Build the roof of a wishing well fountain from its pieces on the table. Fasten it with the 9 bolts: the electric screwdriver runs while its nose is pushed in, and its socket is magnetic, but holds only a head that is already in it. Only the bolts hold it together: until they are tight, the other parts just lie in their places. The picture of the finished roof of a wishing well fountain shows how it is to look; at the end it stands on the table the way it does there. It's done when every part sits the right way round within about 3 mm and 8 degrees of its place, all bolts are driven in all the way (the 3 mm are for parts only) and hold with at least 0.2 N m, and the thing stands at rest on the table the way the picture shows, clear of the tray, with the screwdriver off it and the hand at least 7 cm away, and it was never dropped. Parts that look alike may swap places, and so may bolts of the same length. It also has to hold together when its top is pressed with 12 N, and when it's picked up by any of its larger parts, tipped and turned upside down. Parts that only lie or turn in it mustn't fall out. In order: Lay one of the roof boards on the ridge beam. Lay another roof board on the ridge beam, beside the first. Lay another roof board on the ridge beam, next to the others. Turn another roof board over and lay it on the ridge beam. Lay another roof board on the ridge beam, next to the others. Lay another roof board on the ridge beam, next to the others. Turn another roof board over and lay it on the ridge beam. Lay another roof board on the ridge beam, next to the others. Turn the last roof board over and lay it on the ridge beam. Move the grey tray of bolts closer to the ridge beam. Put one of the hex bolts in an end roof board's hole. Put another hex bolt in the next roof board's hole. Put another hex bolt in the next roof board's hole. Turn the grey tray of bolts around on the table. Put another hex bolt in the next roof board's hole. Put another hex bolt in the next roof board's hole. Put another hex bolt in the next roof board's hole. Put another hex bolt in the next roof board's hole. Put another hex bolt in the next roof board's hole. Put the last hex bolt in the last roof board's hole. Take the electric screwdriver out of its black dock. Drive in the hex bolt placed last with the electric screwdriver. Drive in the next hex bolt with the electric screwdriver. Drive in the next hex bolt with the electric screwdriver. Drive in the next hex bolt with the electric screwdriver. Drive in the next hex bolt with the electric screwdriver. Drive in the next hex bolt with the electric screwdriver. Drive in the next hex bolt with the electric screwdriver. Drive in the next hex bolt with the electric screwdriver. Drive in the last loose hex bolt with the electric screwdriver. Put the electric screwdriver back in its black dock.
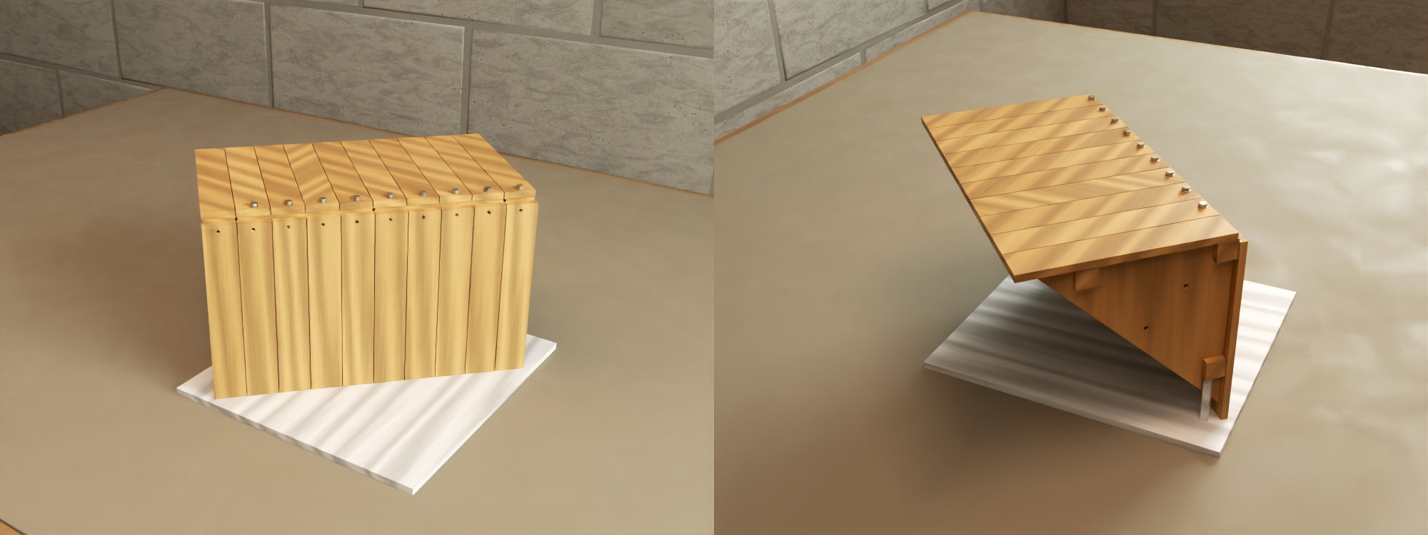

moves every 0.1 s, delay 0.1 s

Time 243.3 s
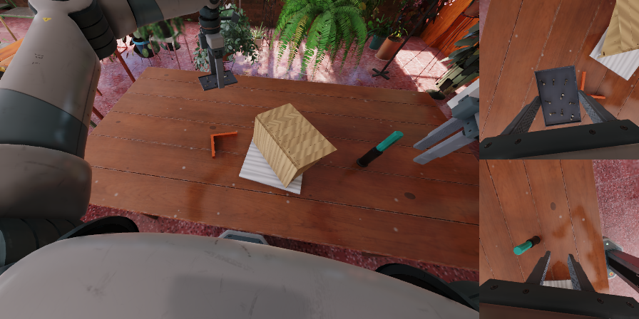C559 R627596311500600500449500414044e667539236 L477601413500600500536500407096e421532350

B487525500
B493512500
hold
hold
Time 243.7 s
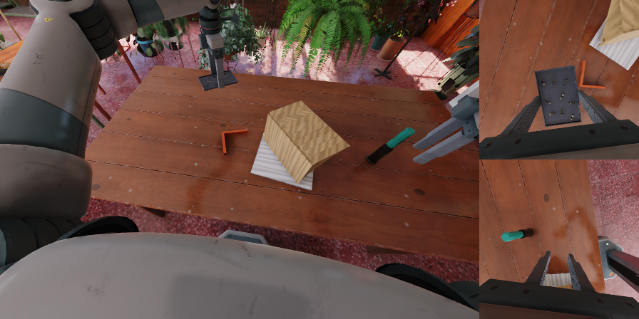C559 R627596311501600500449500414044e665539235 L477602413501600500536500407096e420532350

hold
hold
hold
hold
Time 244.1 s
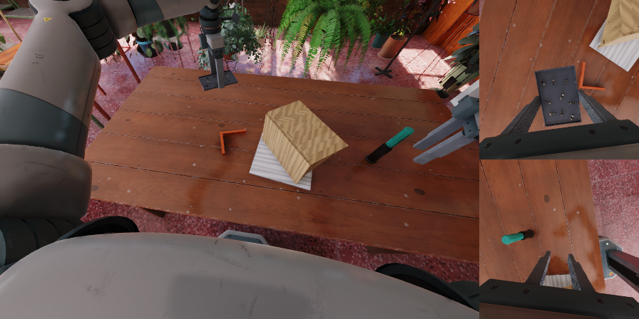C559 R627596311500600500449500414044e664539235 L476601412500600500536500407096e418532349

hold
hold
hold
hold
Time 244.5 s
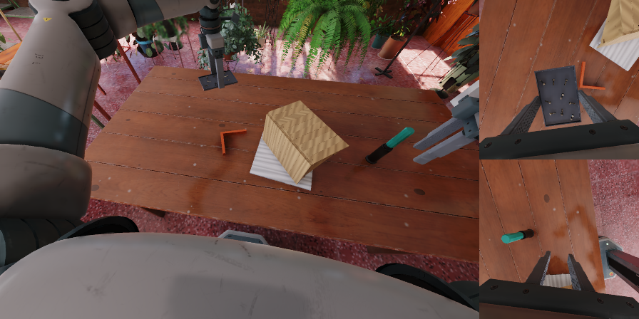C559 R627596311500600500449500414044e664539235 L477601412500600500536500407096e418532349

hold
hold
hold
L499499498
L499508498
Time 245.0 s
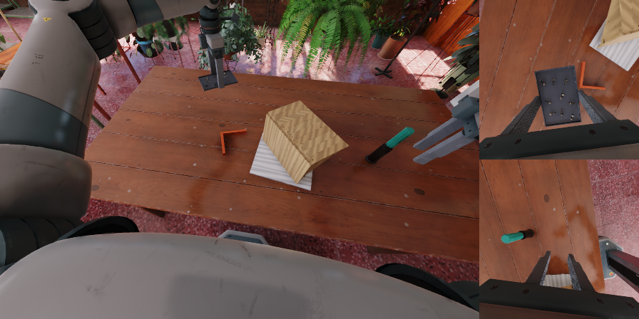C559 R627596311500600500449500414044e664539235 L476601412500600500536500407096e418532349

L499520498
L498534499
L498545499
L498552499e505530504
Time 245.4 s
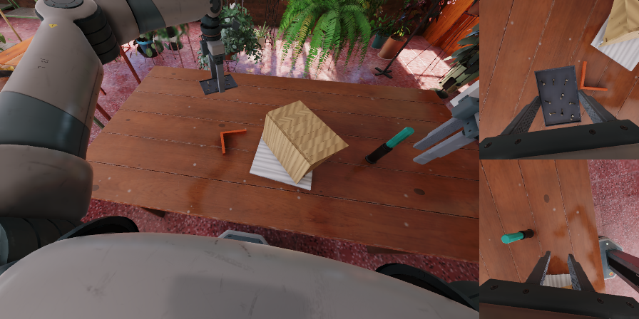C559 R627596311500600500449500414044e664539235 L476610413500600500536500407096e417539350

Re500499503 L499556499
L499557499
L499556499
L498555498
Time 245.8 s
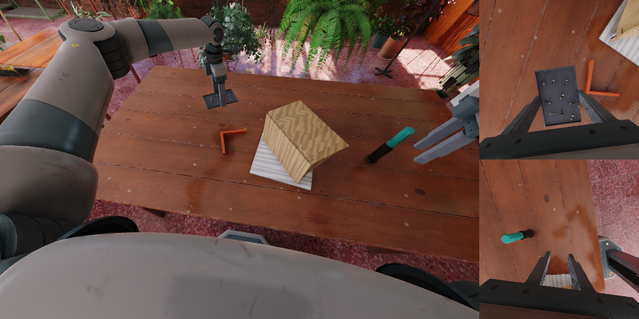C559 R627596311500600500449500414044e664540235 L476628413500600500536500407096e418546350

L498550499
L499542499500500500500
L499535499
L499526498
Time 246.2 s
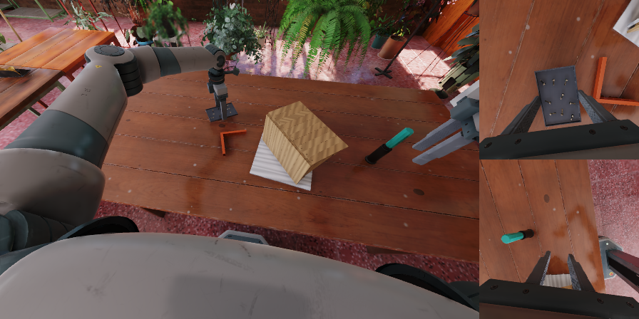C559 R627597311500600500449500414044e664540235 L476648413500600500536500407096e421558350

L498517498
L498507499
hold
hold
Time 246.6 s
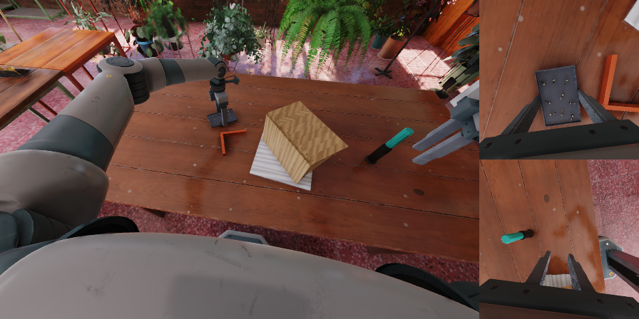C559 R627597311500600500449500414044e664540235 L476656413500600500536500407096e422564350

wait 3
L499497498
L499498498
L499499498
L499499499
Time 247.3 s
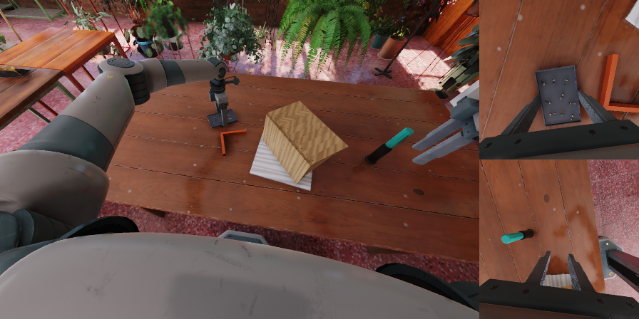C559 R627597311500600500449500414044e664540235 L476657413500600500536500407096e422564350

L499499499
hold
L499498499
L499498499
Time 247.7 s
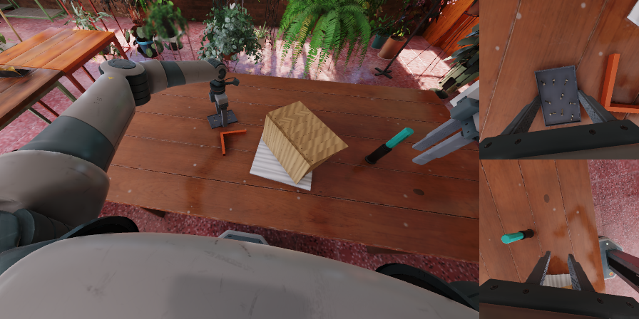C559 R627597311500600500449500414044e664540235 L476658413500600500536500407096e423565350

L499498499
L499498499
L499498499
L499496499
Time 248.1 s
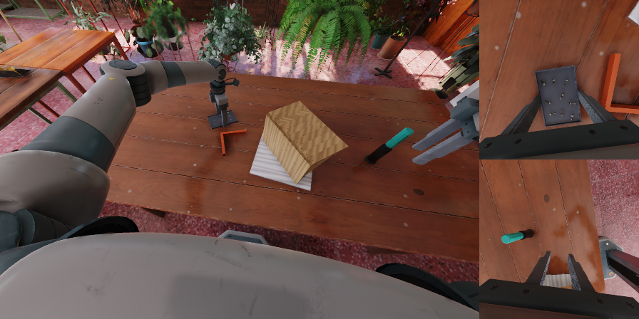C559 R627597311500600500449500414044e664540235 L476658413500600500536500407096e423565350

hold
hold
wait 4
L499499498500500500520
hold
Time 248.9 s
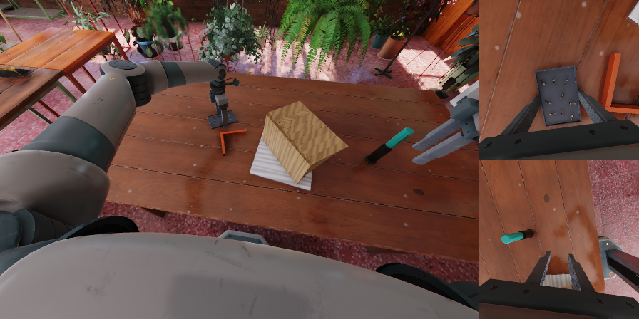C559 R627597311500600500449500414044e664540235 L476658413500600500536500407114e423565350

L499500498
hold
L499498499500501499512
L499490499
